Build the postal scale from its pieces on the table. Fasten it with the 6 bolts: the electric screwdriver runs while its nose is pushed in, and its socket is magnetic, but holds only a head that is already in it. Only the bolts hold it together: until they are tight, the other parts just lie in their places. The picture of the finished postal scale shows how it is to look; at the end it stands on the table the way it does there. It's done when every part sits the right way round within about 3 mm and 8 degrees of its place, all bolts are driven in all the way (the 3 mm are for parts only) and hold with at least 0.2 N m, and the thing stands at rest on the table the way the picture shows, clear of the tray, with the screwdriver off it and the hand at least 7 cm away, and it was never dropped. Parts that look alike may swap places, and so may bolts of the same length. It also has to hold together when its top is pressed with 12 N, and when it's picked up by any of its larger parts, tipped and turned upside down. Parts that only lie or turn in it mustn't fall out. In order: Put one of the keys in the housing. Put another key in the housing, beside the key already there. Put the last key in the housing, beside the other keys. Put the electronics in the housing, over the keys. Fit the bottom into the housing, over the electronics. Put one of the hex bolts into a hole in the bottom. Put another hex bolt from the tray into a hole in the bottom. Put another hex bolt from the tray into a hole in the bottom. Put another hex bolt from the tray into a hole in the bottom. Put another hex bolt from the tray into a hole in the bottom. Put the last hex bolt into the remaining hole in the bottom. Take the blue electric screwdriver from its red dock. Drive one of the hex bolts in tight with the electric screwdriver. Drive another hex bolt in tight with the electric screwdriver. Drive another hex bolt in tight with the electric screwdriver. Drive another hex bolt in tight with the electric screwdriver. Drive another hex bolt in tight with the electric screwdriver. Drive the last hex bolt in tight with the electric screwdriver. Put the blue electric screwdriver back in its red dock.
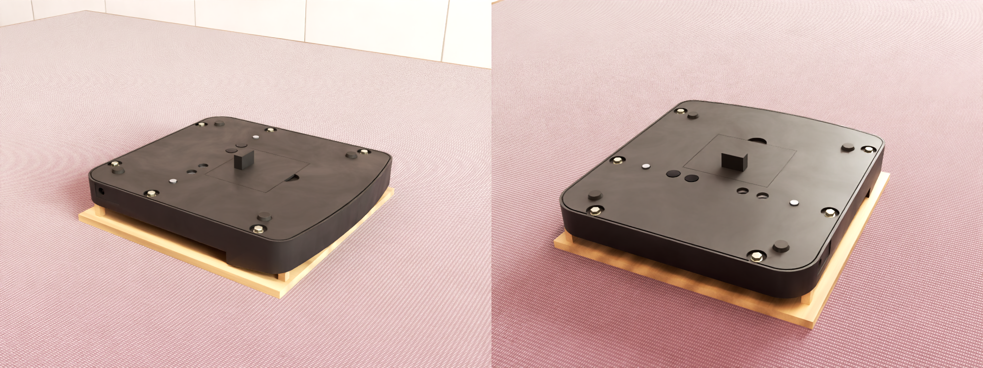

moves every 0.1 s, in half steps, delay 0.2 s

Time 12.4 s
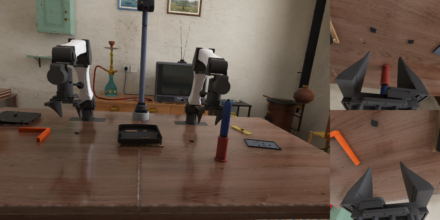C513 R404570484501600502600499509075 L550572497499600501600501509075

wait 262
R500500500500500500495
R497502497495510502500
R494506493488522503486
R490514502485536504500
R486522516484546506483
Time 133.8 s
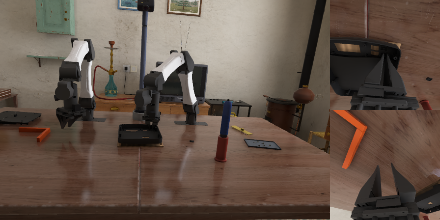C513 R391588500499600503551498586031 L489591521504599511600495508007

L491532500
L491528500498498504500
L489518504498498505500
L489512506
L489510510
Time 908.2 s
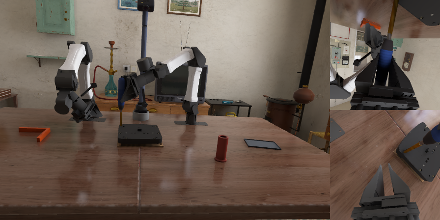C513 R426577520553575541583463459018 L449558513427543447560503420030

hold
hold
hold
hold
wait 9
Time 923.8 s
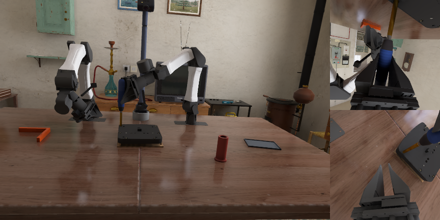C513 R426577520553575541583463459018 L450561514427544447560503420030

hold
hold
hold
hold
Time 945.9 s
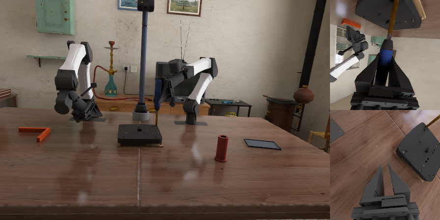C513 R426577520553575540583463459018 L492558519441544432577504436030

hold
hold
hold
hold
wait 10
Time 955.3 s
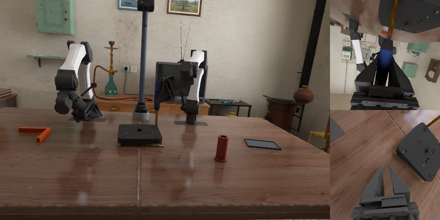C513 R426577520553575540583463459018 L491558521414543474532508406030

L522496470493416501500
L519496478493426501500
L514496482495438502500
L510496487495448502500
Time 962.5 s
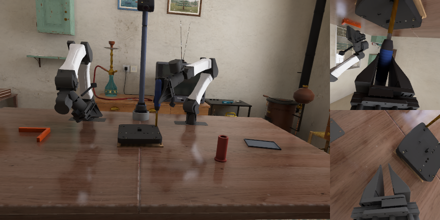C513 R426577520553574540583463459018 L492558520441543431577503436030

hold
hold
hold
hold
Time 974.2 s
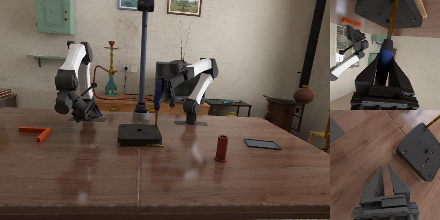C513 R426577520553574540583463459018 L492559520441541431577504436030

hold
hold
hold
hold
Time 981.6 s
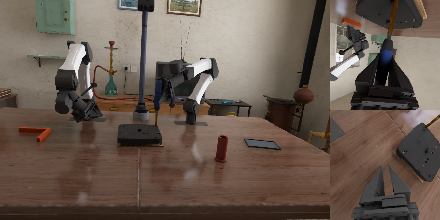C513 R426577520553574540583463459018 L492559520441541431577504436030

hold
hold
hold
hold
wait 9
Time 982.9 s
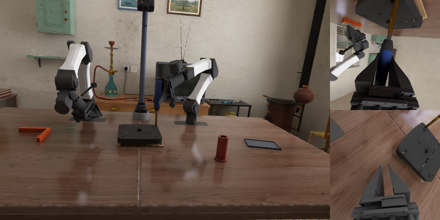C513 R426577520553574540583463459018 L492559520441541431577504436030

hold
hold
hold
hold
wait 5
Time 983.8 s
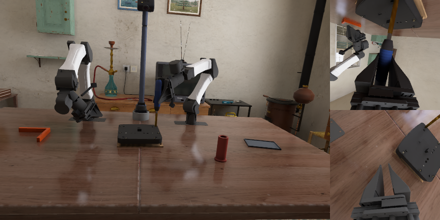C513 R426577520553574540583463459018 L492559520441541431577504436030

hold
hold
hold
hold
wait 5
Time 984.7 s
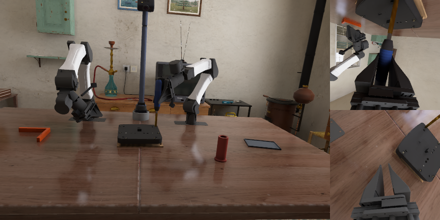C513 R426577520553574540583463459018 L492559520441541431577504436030

hold
hold
hold
hold
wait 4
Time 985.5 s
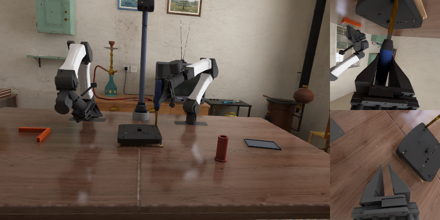C513 R426577520553574540583463459018 L492559520441541431577504436030

hold
hold
hold
hold
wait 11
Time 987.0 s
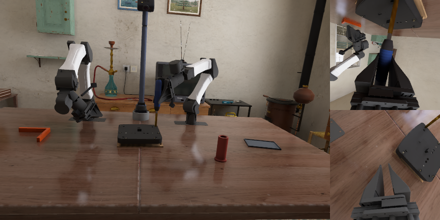C513 R426577520553574540583463459018 L492559520441541431577504436030

hold
hold
hold
hold
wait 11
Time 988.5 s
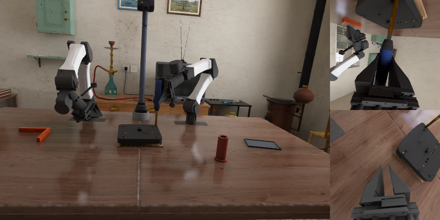C513 R426577520553574540583463459018 L492559520441541431577504436030

hold
hold
hold
hold
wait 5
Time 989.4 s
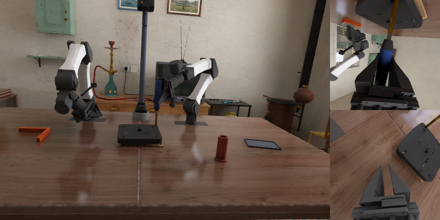C513 R426577520553574540583463459018 L492559520441541431577504436030

hold
hold
hold
hold
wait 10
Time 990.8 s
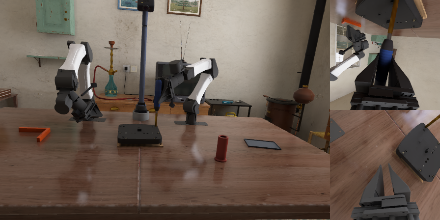C513 R426577520553574540583463459018 L492559520441541431577504436030

hold
hold
hold
hold
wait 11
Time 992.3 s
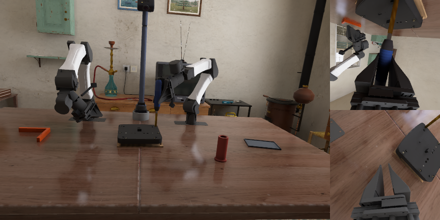C513 R426577520553574540583463459018 L492559520441541431577504436030

hold
hold
hold
L490482487
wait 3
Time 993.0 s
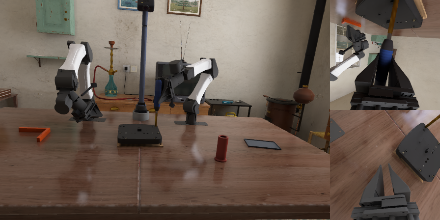C513 R426577520553574540583463459018 L492559520441541431577504436030

hold
hold
hold
hold
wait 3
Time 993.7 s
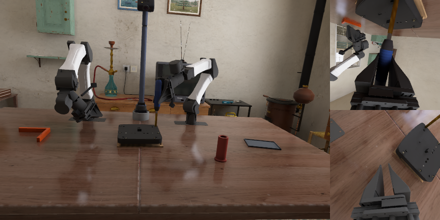C513 R426577520553574540583463459018 L492559520441541431577504436030

hold
hold
hold
hold
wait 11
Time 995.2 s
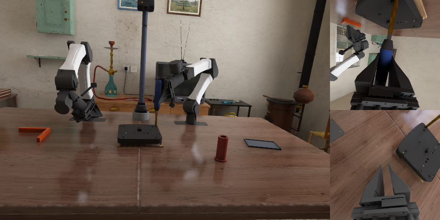C513 R426577520553574540583463459018 L492559520441541431577504436030

hold
hold
hold
hold
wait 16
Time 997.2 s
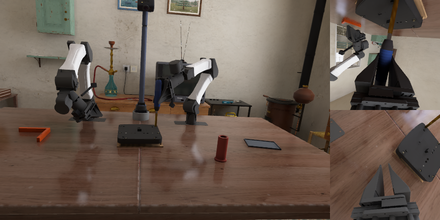C513 R426577520553574540583463459018 L492559520441541431577504436030

hold
hold
hold
hold
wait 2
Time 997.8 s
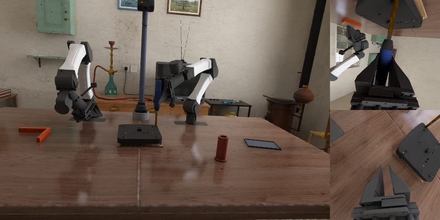C513 R426577520553574540583463459018 L492559520441541431577504436030

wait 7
L492484488
L499510497501500498500
L509546510514500489500
L518574523524500480500
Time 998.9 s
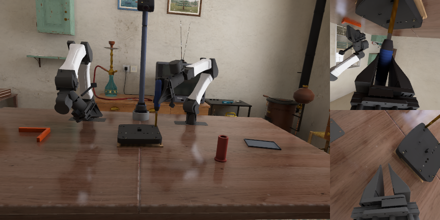C513 R426577520553574540583463459018 L492559519441541431577504437030

L528602536533500475500
L535620548540500469500
L544634559546500466500
L547636562546500466500
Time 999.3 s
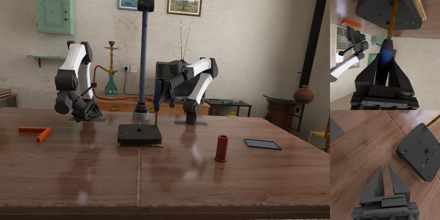C513 R426577520553574540583463459018 L492560519442544432577503436030

hold
hold
hold
hold
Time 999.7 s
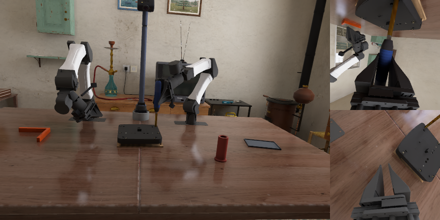C513 R426577520553574540583463459018 L492561519442544432577503436030

hold
hold
hold
hold
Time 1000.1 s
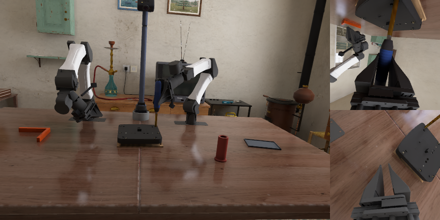C513 R426577520553574540583463459018 L492561519442544432577503437030

hold
hold
hold
hold
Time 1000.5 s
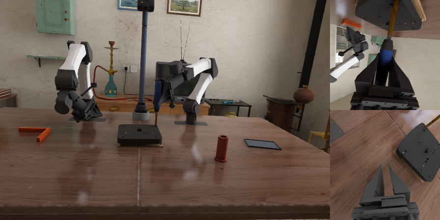C513 R426577520553574540583463459018 L492562519442544432577503437030

hold
hold
hold
hold
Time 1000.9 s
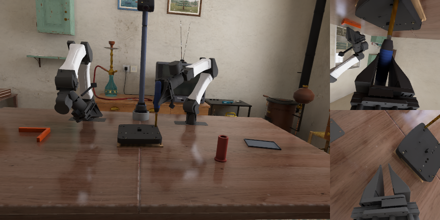C513 R426577520553574540583463459018 L492562519442544432577503437030

hold
hold
hold
hold
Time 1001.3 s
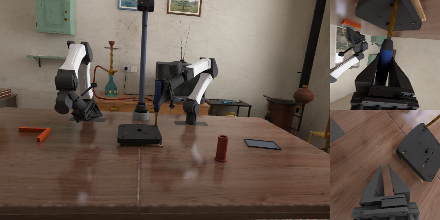C513 R426577520553574540583463459018 L492562519442545432577503437030

hold
hold
hold
hold
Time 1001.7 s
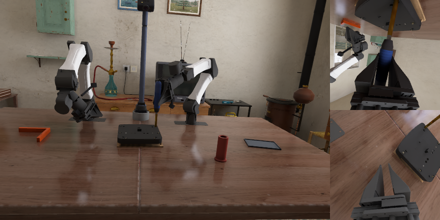C513 R426577520553574540583463459018 L492562519443545431578503437030

hold
hold
hold
L543618561541502468500
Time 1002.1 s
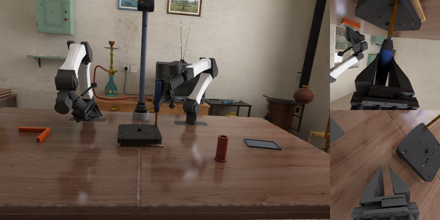C513 R426577520553574540583463459018 L492562519442545431578503437030

L524568535523502482500
L503508508503502497500
L493478495494502504500
L485466489491504509500
L481462487498510519500
L479460488506516531500
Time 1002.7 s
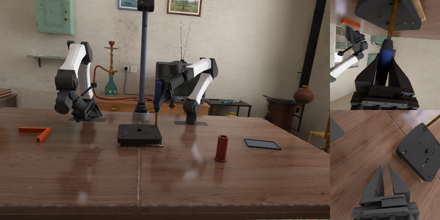C513 R426577520553574540583463459018 L492560519442543431578504437030

L484462486513516541500
L488462482516516544500
L491464481516514544500
L494466480516514542500
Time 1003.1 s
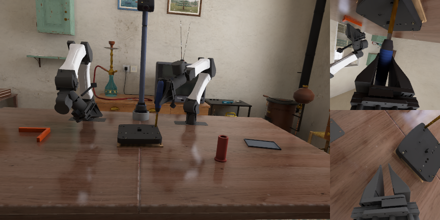C513 R426577520553574540583463459018 L494560517437542434576516437030

L495468481514514541500
L497470477514512541500
L506476472514508537500
L514484469514502532500
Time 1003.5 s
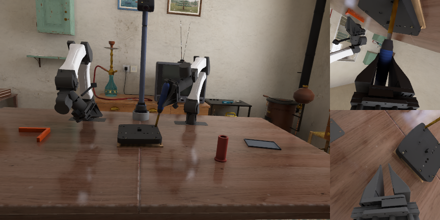C513 R426577520553574540583463459018 L497560514431540439573533440030

L510484472508500526500
hold
L498478486
hold
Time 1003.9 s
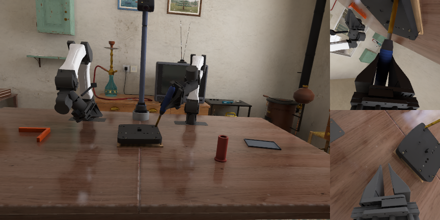C513 R426577520553574540583463459018 L501562511428539442569547445030

hold
hold
hold
hold
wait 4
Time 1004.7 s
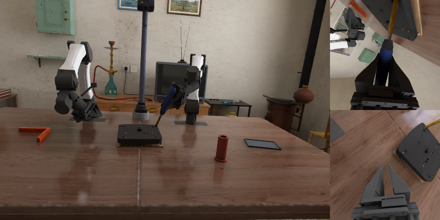C513 R426577520553574540583463459018 L501562511428539442569547446030

hold
hold
hold
hold
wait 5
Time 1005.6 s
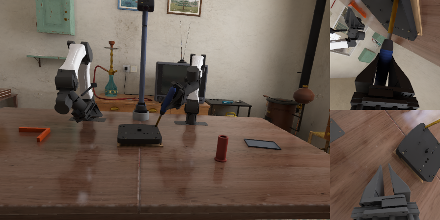C513 R426577520553574540583463459018 L501562511428539442569547446030

hold
hold
hold
hold
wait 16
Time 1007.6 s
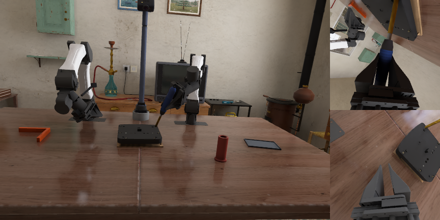C513 R426577520553574540583463459018 L501562511428539442569547446030

hold
hold
hold
hold
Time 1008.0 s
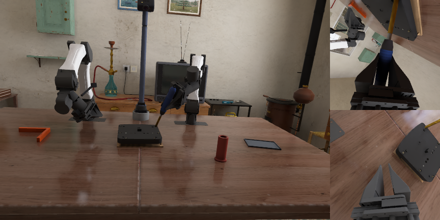C513 R426577520553574540583463459018 L501562511428539442569547446030

hold
hold
hold
hold
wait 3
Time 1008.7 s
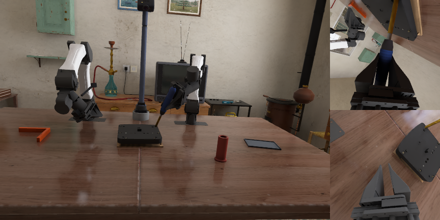C513 R426577520553574540583463459018 L501562511428539442569547446030

hold
hold
hold
hold
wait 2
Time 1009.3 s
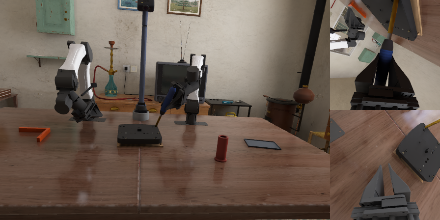C513 R426577520553574540583463459018 L501562511428539442569547446030

hold
hold
hold
hold
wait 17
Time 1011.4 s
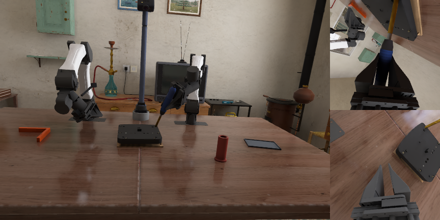C513 R426577520553574540583463459018 L501562511428539442569547446030

hold
hold
hold
hold
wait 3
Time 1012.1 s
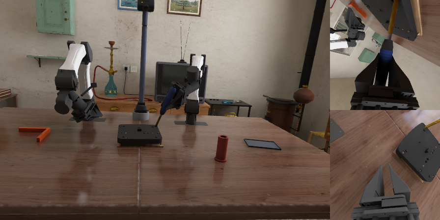C513 R426577520553574540583463459018 L501562511428539442569547446030

hold
hold
hold
hold
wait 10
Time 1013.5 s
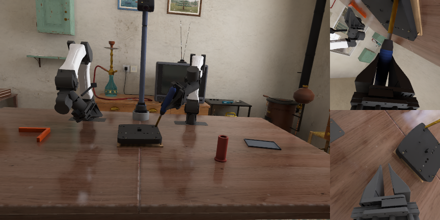C513 R426577520553574540583463459018 L501562511428539442569547446030

hold
hold
hold
hold
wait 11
